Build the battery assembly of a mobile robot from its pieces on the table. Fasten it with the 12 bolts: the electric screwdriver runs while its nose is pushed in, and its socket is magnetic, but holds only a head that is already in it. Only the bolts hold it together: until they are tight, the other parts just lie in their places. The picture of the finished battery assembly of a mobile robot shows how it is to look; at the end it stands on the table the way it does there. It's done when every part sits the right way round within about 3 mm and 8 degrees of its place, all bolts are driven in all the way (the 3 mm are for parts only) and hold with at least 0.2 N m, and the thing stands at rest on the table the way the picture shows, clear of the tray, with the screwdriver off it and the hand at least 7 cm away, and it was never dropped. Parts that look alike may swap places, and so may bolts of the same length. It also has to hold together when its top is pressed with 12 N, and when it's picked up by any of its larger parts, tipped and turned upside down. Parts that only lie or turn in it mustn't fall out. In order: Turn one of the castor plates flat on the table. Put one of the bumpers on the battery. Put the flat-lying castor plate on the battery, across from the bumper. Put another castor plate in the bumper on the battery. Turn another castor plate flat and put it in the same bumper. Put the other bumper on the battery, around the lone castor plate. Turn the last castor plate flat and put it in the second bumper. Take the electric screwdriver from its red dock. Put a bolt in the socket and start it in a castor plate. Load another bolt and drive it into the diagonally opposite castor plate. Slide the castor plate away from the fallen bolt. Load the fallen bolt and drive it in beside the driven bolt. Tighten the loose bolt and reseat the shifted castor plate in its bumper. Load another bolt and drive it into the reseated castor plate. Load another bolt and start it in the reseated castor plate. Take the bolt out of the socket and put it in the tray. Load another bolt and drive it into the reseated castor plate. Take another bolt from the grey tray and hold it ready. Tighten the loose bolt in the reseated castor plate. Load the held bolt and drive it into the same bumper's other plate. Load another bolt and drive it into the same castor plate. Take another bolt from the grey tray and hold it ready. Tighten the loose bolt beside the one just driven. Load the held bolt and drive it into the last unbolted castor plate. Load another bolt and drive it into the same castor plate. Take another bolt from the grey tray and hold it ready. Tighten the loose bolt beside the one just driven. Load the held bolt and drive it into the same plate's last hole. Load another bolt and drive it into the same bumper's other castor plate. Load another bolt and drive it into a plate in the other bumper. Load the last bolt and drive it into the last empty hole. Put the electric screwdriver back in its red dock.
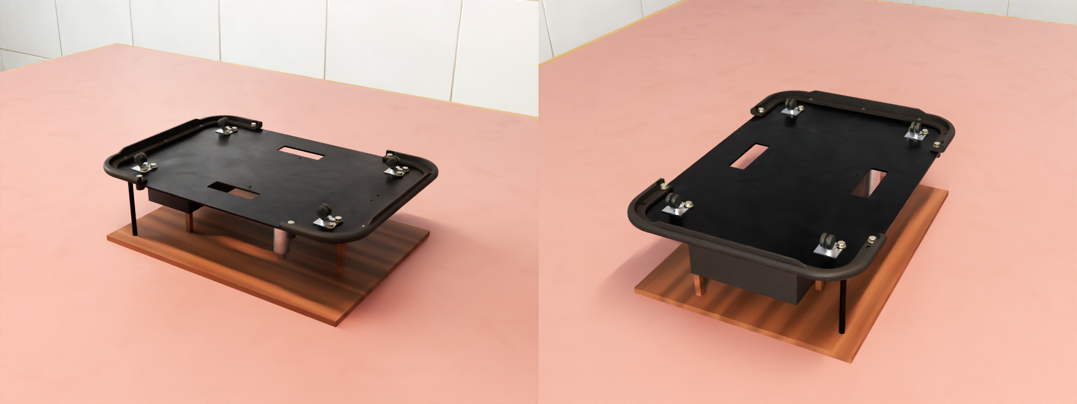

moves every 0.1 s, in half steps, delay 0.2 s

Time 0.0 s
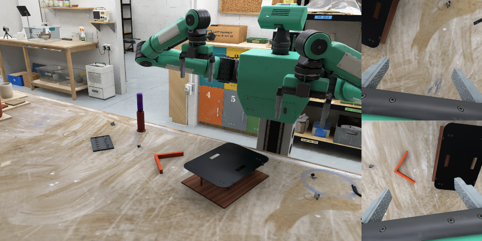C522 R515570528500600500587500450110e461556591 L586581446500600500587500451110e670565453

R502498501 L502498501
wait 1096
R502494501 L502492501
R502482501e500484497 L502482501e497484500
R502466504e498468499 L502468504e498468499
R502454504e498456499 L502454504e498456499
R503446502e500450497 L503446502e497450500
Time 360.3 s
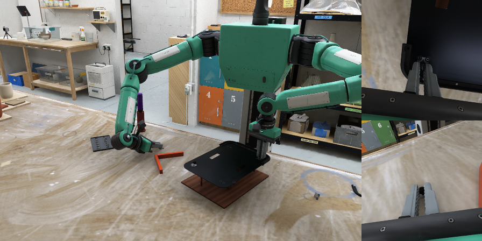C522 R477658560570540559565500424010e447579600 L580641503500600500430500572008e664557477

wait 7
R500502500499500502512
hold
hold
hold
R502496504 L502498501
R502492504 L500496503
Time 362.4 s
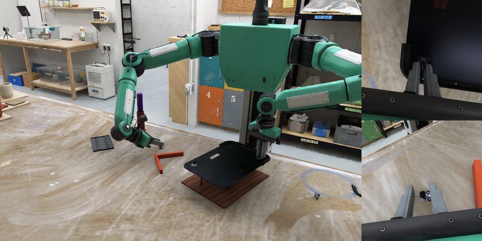C522 R478655559573551545552501415026e441572610 L579641503500600500430500572008e664557477

R502498494490550537500e484460575
R499498494493550537500
R498498496495550536500
R497498500500550537500
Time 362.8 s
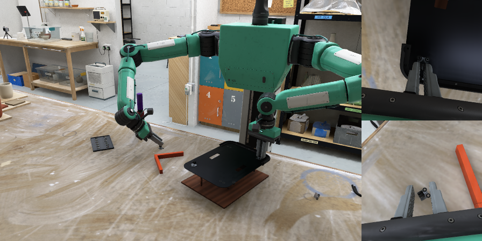C522 R478655558568572515520502402026e436564628 L579641503500600500430500571008e664557477

R498496503505550536500
R498496503508552536500
R498496503511552536500
R496494505514550535500e499488492
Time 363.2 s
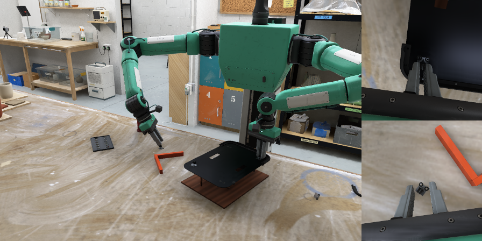C522 R477654558547588493482502402026e435556639 L579641503500600500430500572008e664557477

R498494506518548533500 Le496498499
R497494508517546530500e501494468
R497494508515542526500
R497498510516534519500
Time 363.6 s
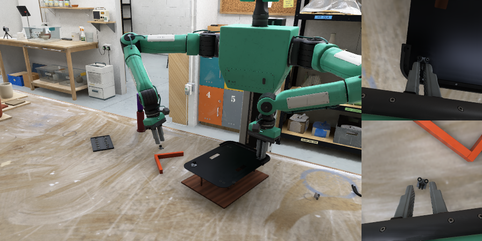C522 R476654559520598490447502416026e435552638 L580641503500600500430500571008e664557477

R499494504512524514500
R501496506508516509500
R501498506505510506500
hold
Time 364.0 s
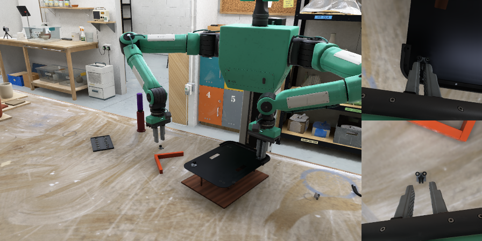C522 R476653560503600498427500432026e435551632 L579641503500600500430500572008e664557477

hold
R502498501
hold
hold
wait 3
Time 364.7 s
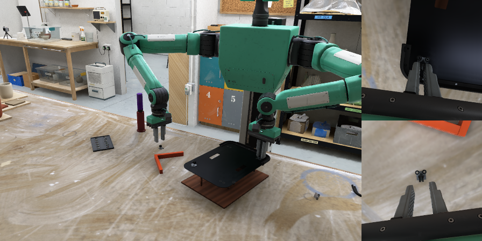C522 R476653560500600500424500435026e435551630 L579641503500600500430500572008e664557477

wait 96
L502498501500500500514
hold
hold
hold
R502500501500502500500 L502498501
R502504501500504500500 L502494501
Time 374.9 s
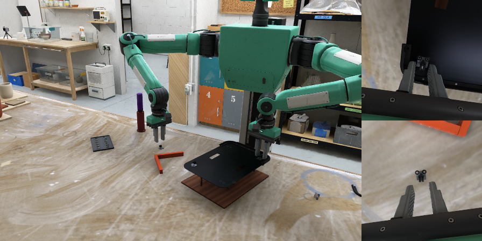C522 R476653560500600500424500435026e435551630 L579641503500600500430500572022e664557477

R503512500500506500500 L503488500
R503520500500508500500 L506484499500498500500
R503524500500508500500 L514480498500494500505
R502522501500506500500 L527478490500486500500
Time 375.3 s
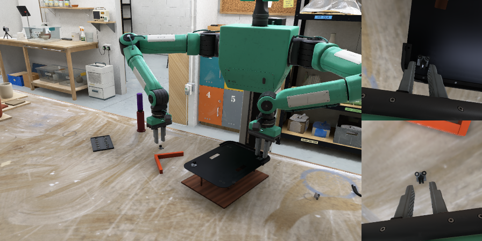C522 R476655560500600500422500438026e435552630 L580639503500600500430500571022e664556477

R502518501 L542480484500478500500
R502512501 L560484480500470500500
R502506501 L573490475500462500500
L583498469500454500500e588494535
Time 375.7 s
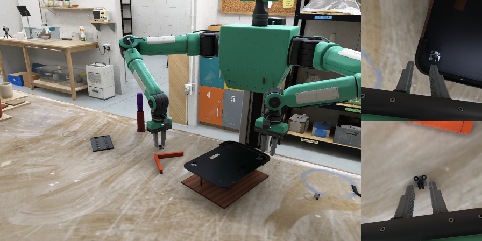C522 R476660560500600501419501441026e436555628 L586635500500600500421500562027e671554478

R502498501499500502482 L592504466500448500500
L596506464500446500500
L601510465498446499500
L599510467498448499500
